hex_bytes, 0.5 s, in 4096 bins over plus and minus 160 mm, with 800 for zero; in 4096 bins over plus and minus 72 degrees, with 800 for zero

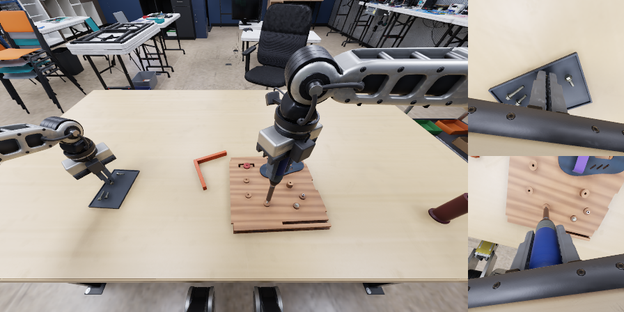R 100 299 237, -1 100 2, 86 0 50, 32. L -428 469 331, 0 100 -1, 66 0 75, 4. Base. Head 0 47. Camera 1248, 0 73 68, 100 0 0

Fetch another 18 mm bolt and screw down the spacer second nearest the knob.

800800800800800800CDF7DD86B7FB7FF80B7FCD41800800800800800
